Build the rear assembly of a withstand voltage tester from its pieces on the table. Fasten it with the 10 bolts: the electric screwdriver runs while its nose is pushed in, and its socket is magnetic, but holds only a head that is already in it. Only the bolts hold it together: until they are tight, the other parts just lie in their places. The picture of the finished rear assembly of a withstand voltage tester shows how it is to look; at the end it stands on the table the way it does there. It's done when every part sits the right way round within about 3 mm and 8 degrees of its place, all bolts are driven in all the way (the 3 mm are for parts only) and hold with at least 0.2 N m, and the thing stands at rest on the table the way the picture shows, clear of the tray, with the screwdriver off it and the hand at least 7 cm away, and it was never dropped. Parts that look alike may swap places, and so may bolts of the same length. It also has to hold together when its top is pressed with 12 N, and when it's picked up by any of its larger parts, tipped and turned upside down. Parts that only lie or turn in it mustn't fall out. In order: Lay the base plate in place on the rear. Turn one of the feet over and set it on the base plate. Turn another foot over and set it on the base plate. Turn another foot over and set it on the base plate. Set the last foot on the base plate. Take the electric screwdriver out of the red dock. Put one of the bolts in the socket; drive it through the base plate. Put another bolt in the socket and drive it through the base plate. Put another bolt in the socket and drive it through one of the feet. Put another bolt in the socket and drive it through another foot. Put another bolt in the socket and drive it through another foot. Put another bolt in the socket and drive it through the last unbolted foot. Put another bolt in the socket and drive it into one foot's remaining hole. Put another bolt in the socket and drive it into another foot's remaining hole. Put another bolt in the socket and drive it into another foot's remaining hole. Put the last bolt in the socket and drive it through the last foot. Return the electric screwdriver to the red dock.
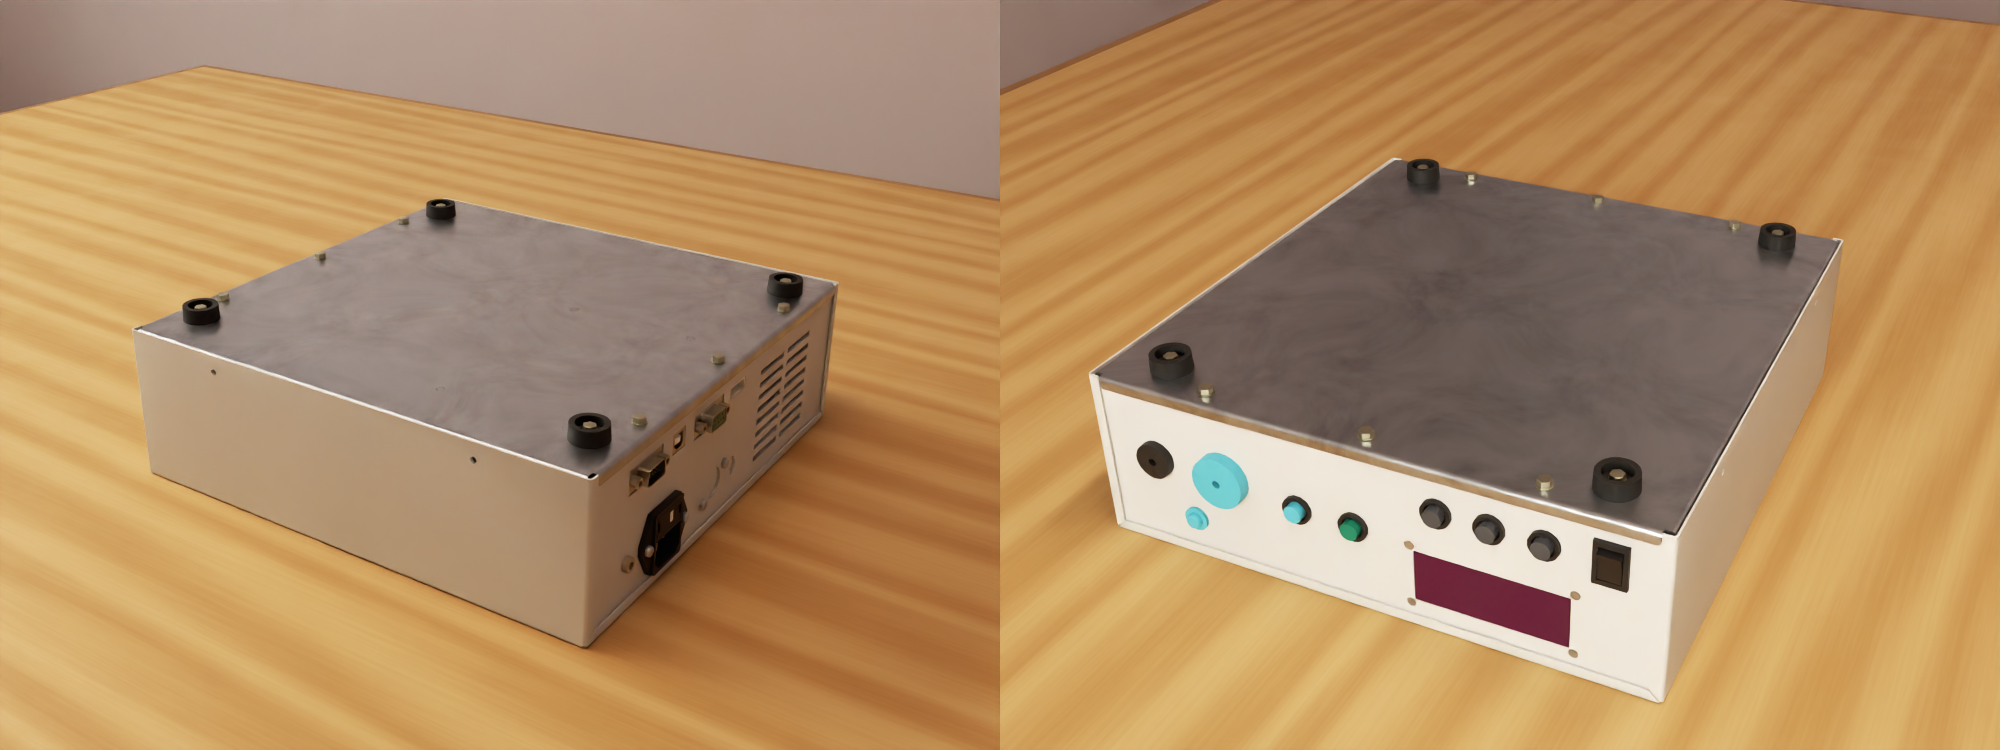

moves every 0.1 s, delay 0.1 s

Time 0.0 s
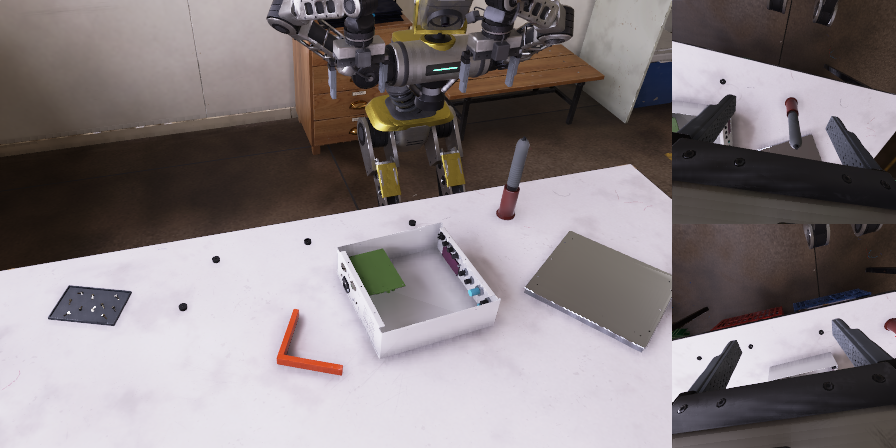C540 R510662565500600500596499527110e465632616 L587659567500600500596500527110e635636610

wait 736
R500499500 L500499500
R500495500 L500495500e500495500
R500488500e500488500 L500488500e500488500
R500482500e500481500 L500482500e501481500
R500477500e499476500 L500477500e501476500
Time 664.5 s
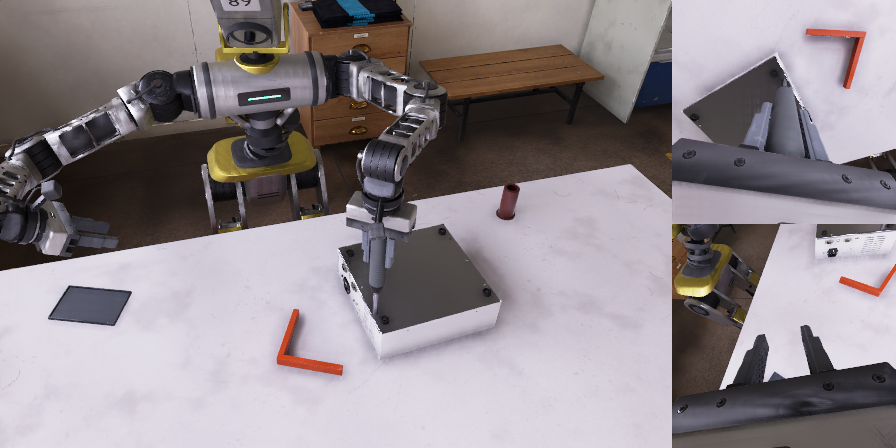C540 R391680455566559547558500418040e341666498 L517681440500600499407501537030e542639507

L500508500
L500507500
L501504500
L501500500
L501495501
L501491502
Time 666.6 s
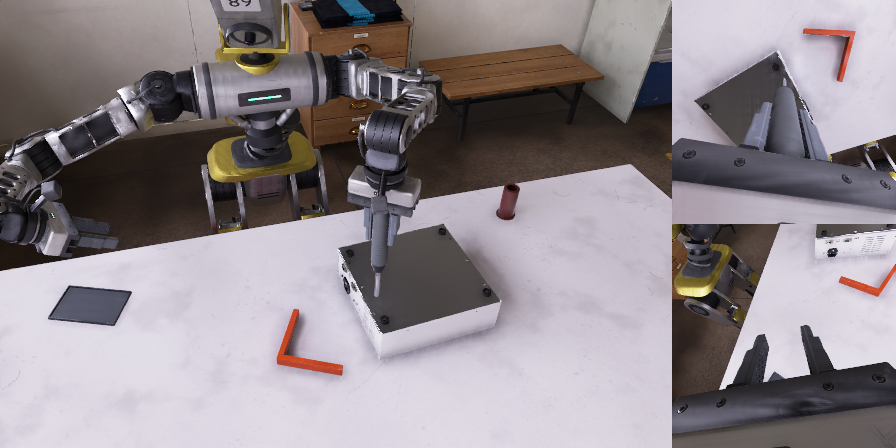C540 R392680455566558547558500418040e341666498 L518668441500600500407500537030e538632507

R508500496500498500500 L510499505500498500500 B483500523
R519499493500495500500e513499484 L521498513500495500500 B470499541
R527498492500494500500e517496480 L528498519499493501500 B461498553
R526499493499494500500 L526498519500494501500 B456498559
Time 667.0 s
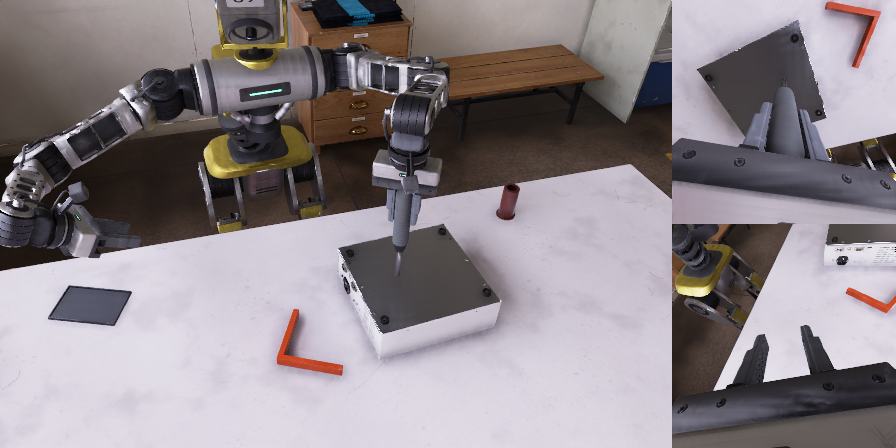C540 R408680458557558558571500429040e352666492 L535668465500600500402500521030e548633533

R517500496499496500500e513498489 L516498514500496500500 B457498557
R505500499500499500500 L504499505 B464498549
R492500500500502500500 L492499493500502500500 B475499534
R480502500500505500500 L482500482501505500500 B489499516
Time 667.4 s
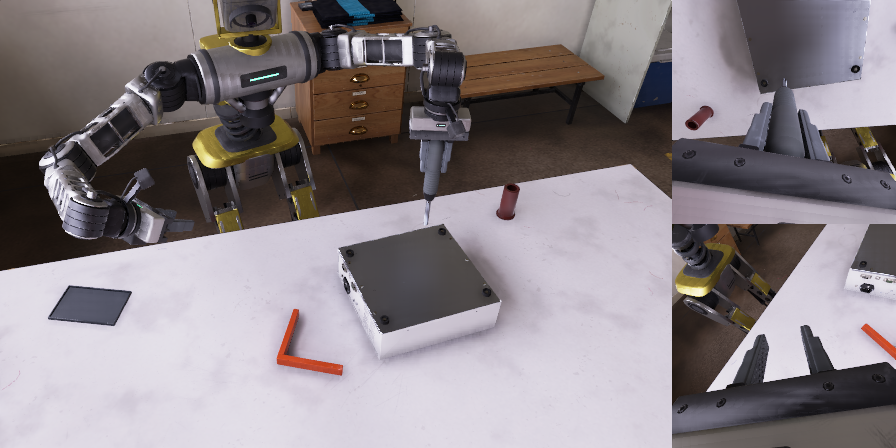C540 R422679469547559566582500442040e362665491 L546667497499600500400499504030e550633566

R472502502500506499500e476502516 L477500476501506500500
R473501503501506499500 L478500477501506499500
R482500503501504500500 L486500486500504499500
R493499503e494502505 L495499495499502500500
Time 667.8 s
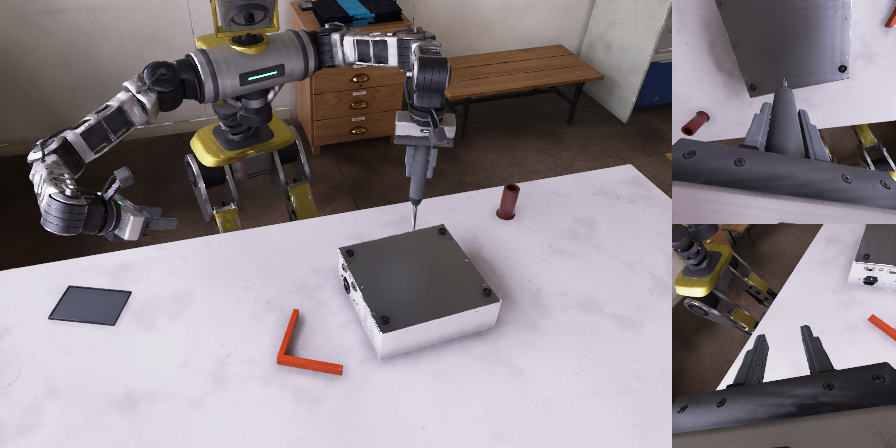C540 R413679469552558563577500436040e353665497 L539668489500600501401500511030e541632558

hold
R500500500 L499499499
R498499500e501503500 L498498499
hold
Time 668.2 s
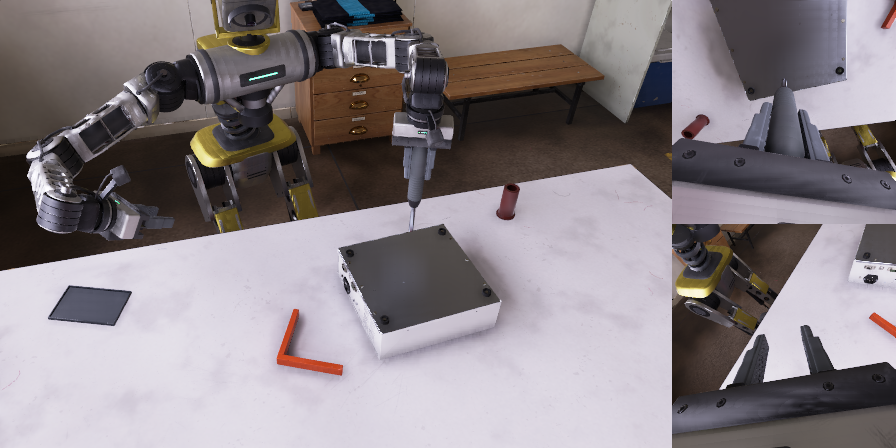C540 R412679469552558563577500437040e353666497 L538668488500600500401500512030e540633558

hold
L500499500
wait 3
L504499503500499500500
L509499507500497500500
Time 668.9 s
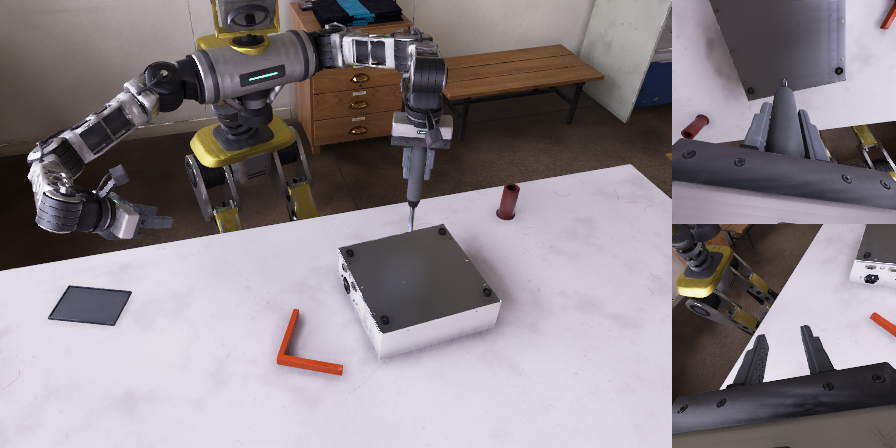C540 R412679469552558563577500437040e353666497 L538668488500600500401500512030e541633558

L518500515500495500500
L526501521500493500500
L533500526500490500500
L537499528500489500500
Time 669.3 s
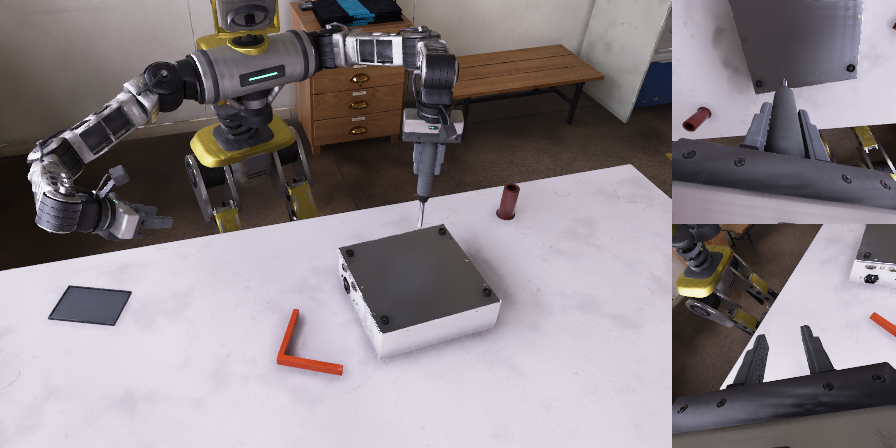C540 R412679469552558563577500437040e353666497 L549668497500600500400500500030e549634566

L539498530500489500500
L540498531500489500500
L539498530500488500500
L539499529500488500500
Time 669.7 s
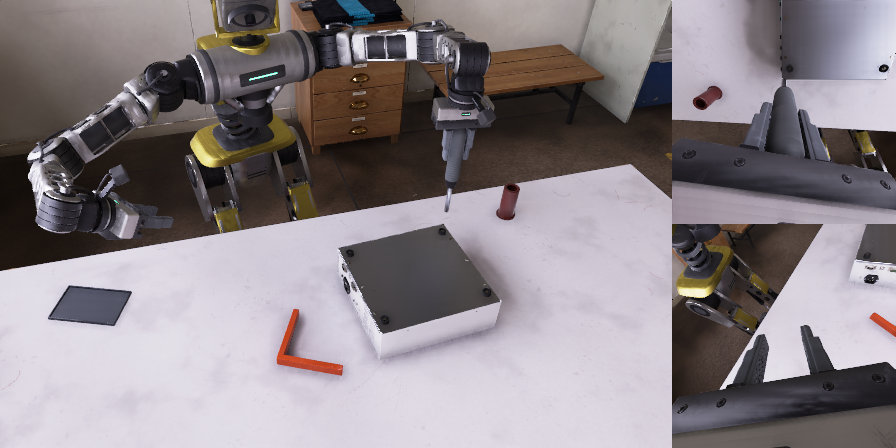C540 R412679469552558563577500437040e353666497 L567668511500600500402500483030e558635579

L537499528500489500500
L536499527500490500500
L537499528500489500500
L539500529500489500500
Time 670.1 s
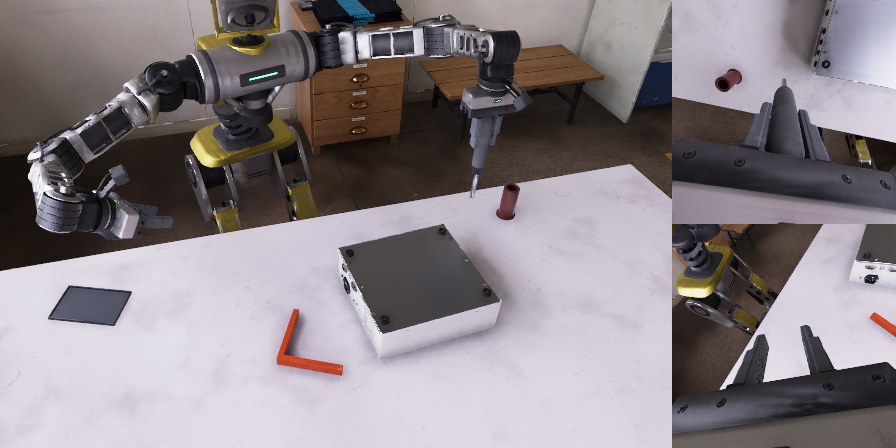C540 R412679469552558563577500437040e353666497 L583668523500600500406500466030e562636589

L540500529500489500500
L540500529500488500500
L537501528500489500500
L533501525500491499500
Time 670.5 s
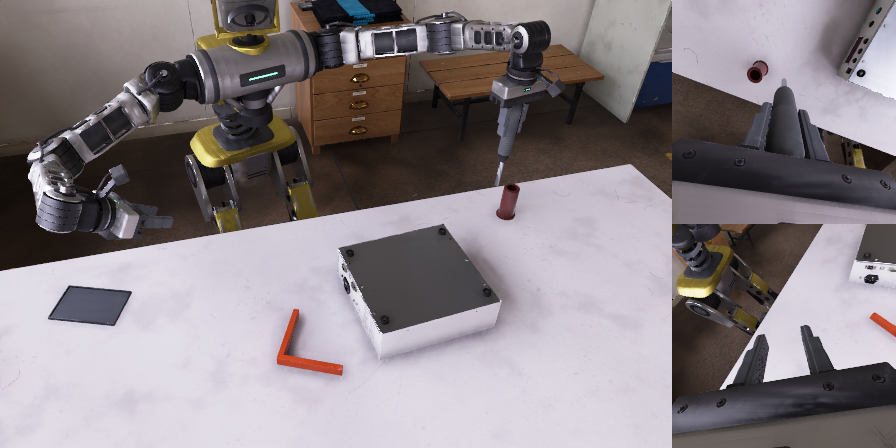C540 R412679469552558563577500437040e353666497 L599668535499600499412499452030e564637594

L524500519500493499500
L514500512500496500500
L506499505500498500500
L502499502
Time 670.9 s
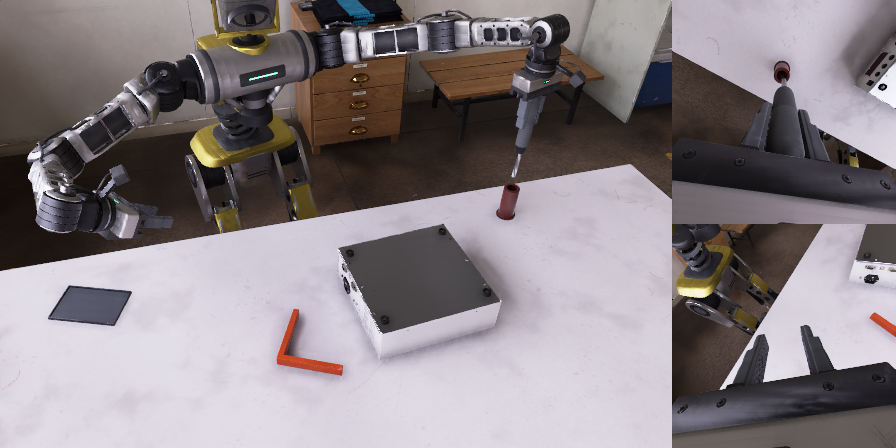C540 R412679469552558563577500437040e353666497 L608669542499600499417499444030e564637595

L500499500
hold
hold
hold
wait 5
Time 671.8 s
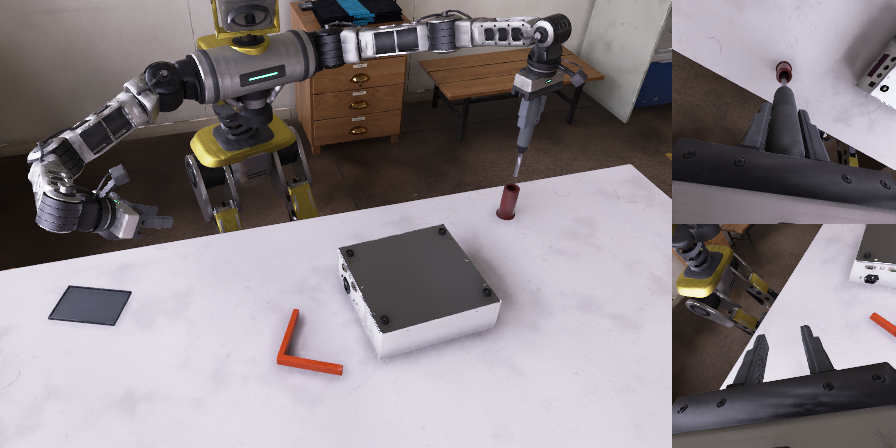C540 R412679469552558563577500437040e353666497 L608669542500600499417499444030e564637595

hold
L500502500
L500506500
L500515500
L500523500
L500529500
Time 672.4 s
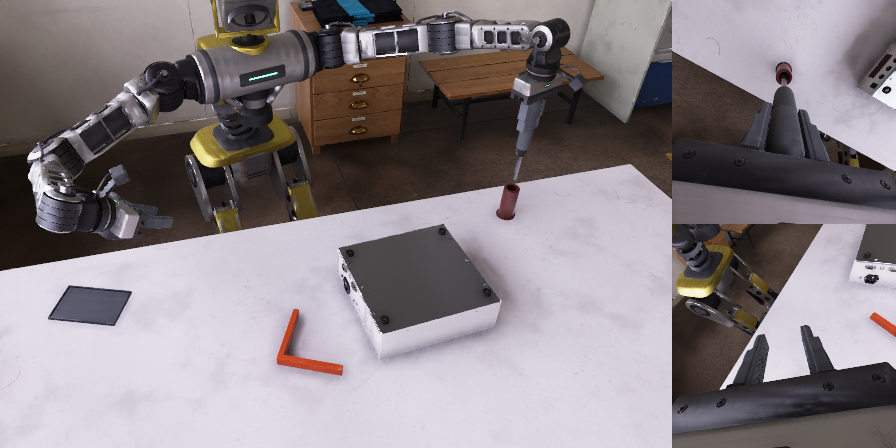C540 R412679469552558563577500437040e353666497 L608676542500600499417500444030e565640597

L499530499
L499530499
L500529500
L500525500
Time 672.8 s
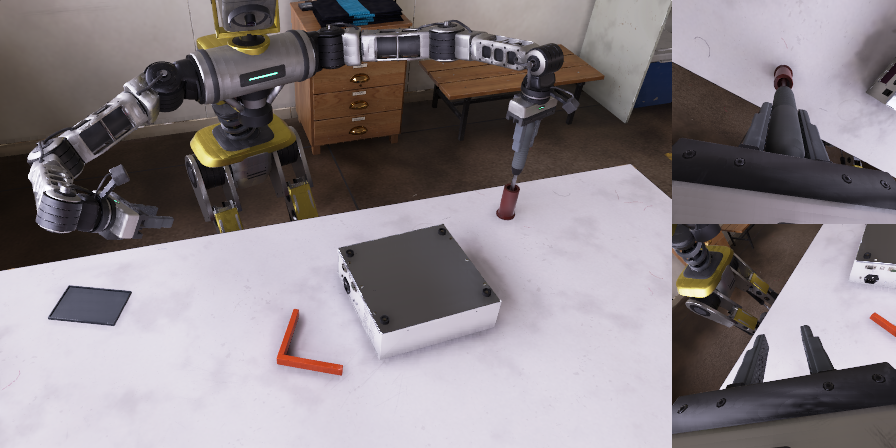C540 R412679469552558563577500437040e353666497 L608690542500600499417499444030e567646600

L500519500
L501513500
L501509501
L500507500
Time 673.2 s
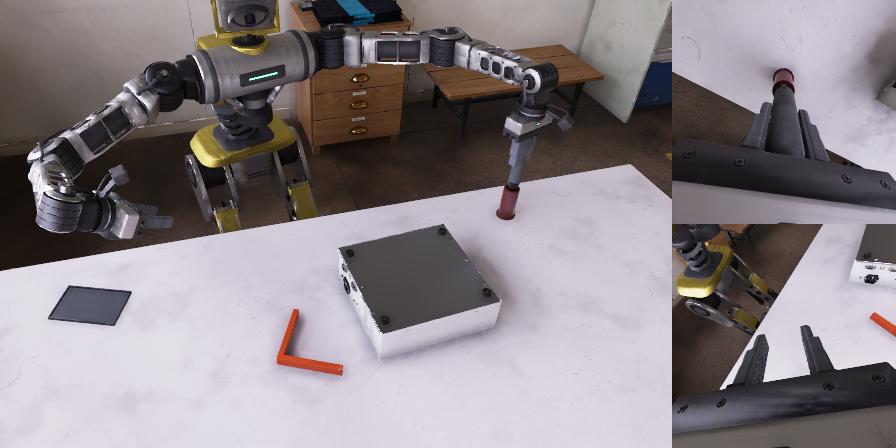C540 R412679469552558563577500437040e353666497 L608697542500600499417499444030e567649601

L499505500
L500503500
L501502500
hold
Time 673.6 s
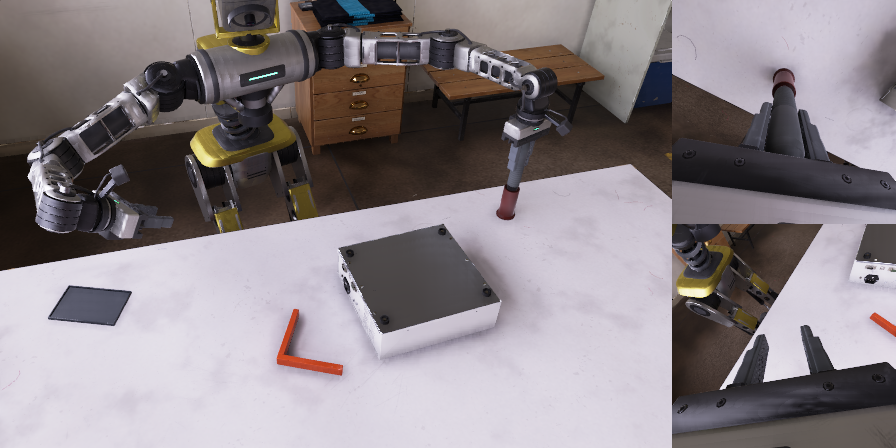C540 R412679469552558563577500437040e353666497 L608698542499600500417499444030e567650601

L501501499500500499500
hold
hold
hold
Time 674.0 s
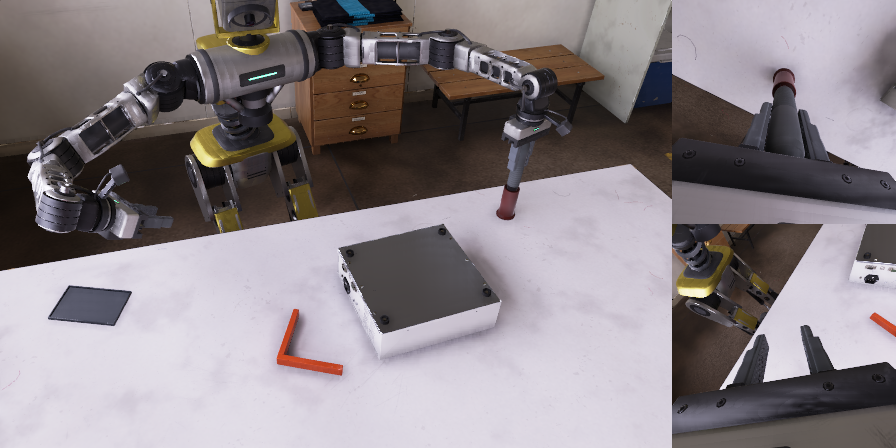C540 R412679469552558563577500437040e353666497 L608698542499600500417500444030e567650601

hold
hold
L501501500500500499520
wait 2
L501501500499500500500
hold
L501501500
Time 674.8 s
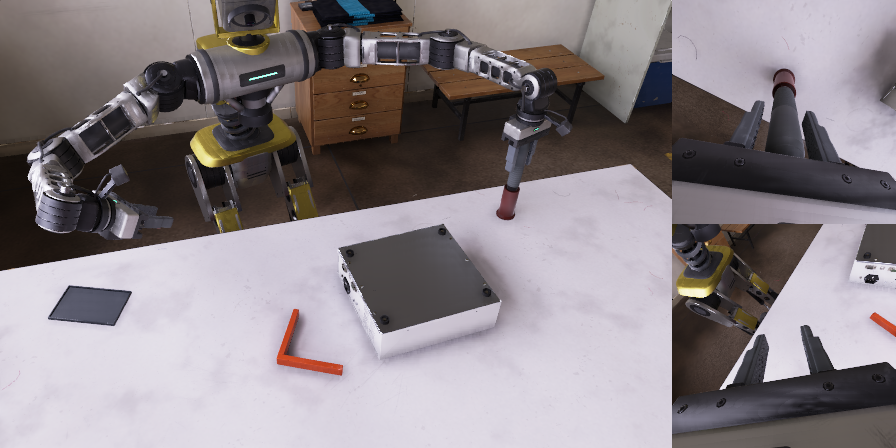C540 R412679469552558563577500437040e353666497 L608698542499600499417499444050e567650601

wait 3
L500500500
L500499500
L500492500
L500484500
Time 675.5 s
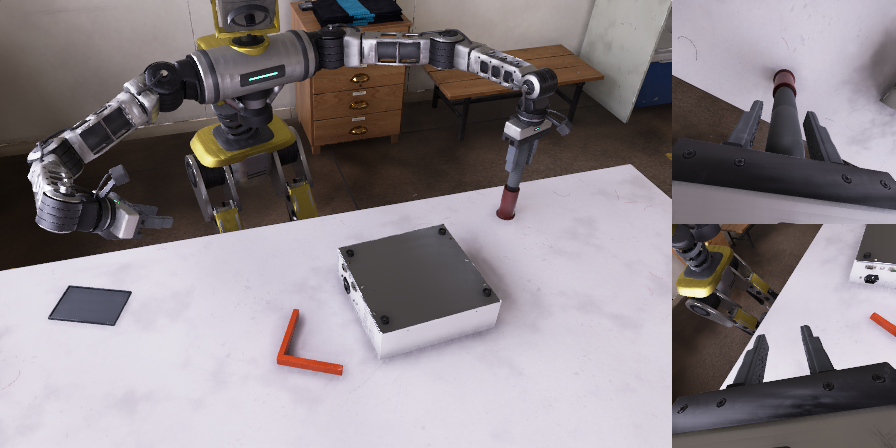C540 R412679469552558563577500437040e353666497 L608696542500600500417499444050e567649601

L500475500
L501469500
L501465500
L500463500e496480492
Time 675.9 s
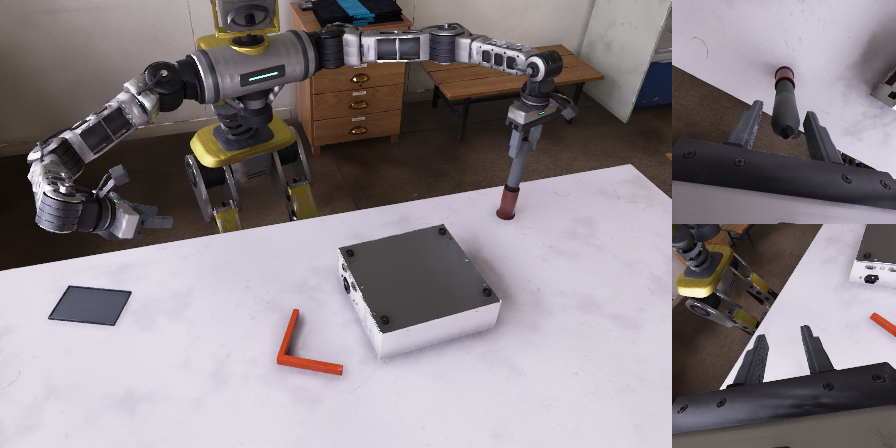C540 R412679469552558563577500437040e353666497 L609682542500600499417499444050e566644599

L500463500
L500466500
L500475500
L500483500
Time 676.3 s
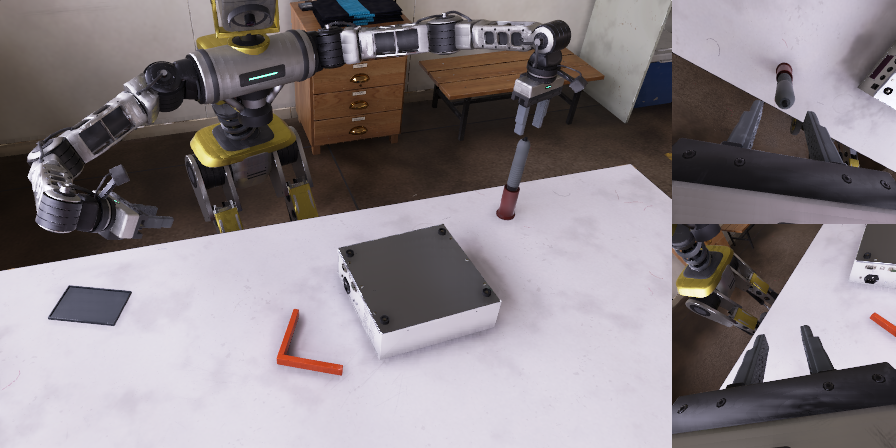C540 R412679469552558563577500437040e353666497 L609670542500600499417499444050e564637595

L500491500
hold
hold
hold
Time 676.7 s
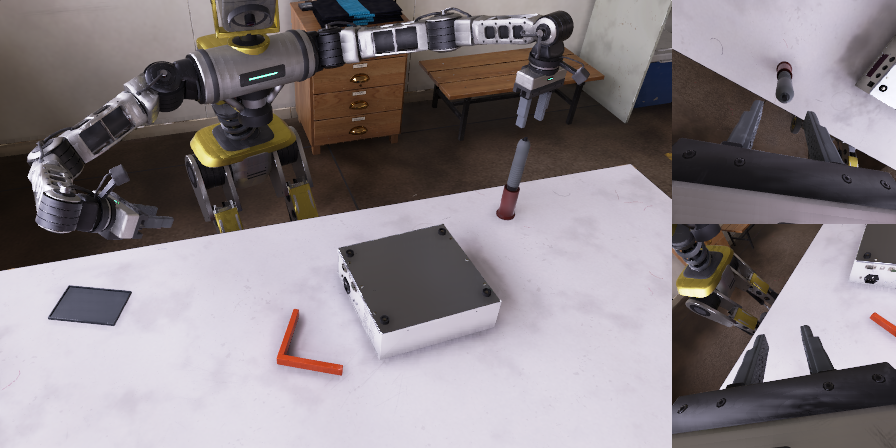C540 R412679469552558563577500437040e353666497 L609668542500600499417499444050e564635594

hold
hold
hold
hold
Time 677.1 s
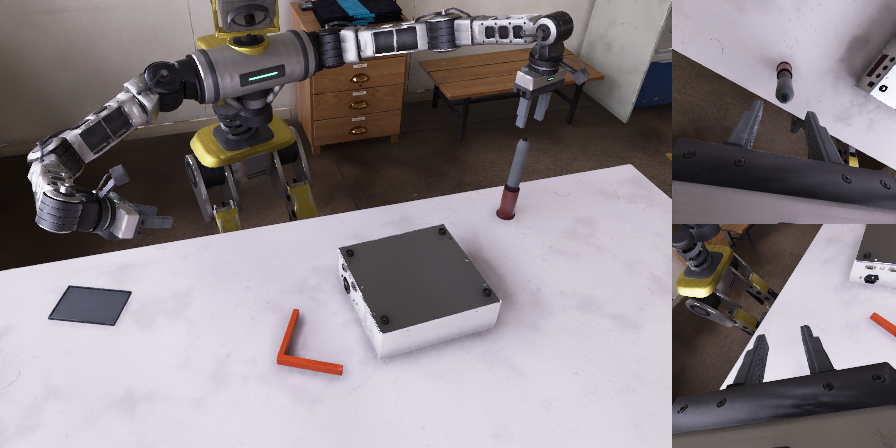C540 R412679469552558563577500437040e353666497 L609668542500600499417499444050e564635594

hold
hold
hold
hold
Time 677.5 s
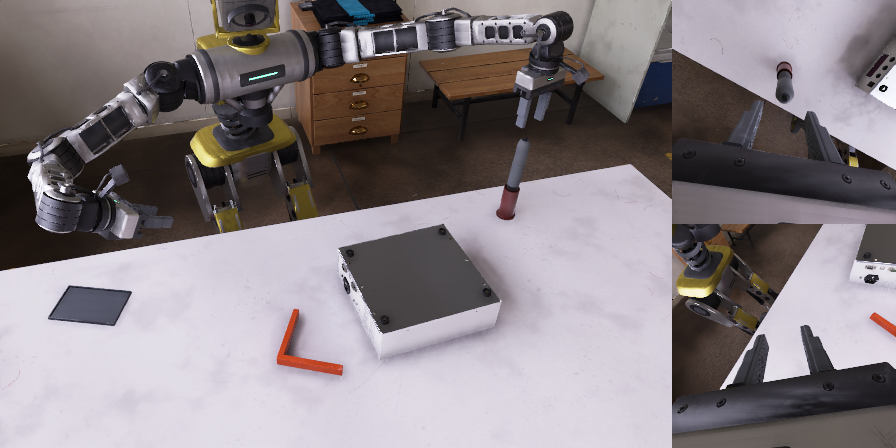C540 R412679469552558563577500437040e353666497 L609668542500600499417499444050e564635594

done
